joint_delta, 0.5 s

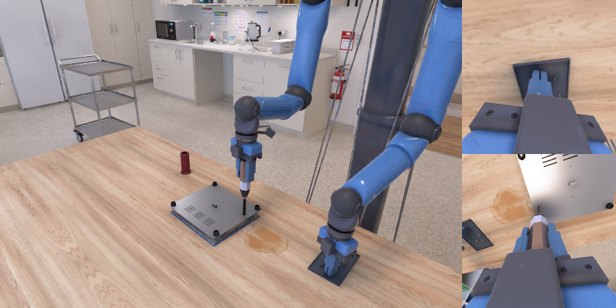R joints -13 5 99 0 -104 13, 453 -131 193, 0 -1 -100, 0 -100 1, 33. L joints -4 -1 73 0 -69 -3, 408 188 16, 5 -1 -100, -13 -99 0, 2. Torso joints 832. Base. Camera 1033 516 694, -56 -70 -44, -78 63 0

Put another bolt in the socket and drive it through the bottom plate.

R502495500501507499490 L502494520500486498498 B500500500
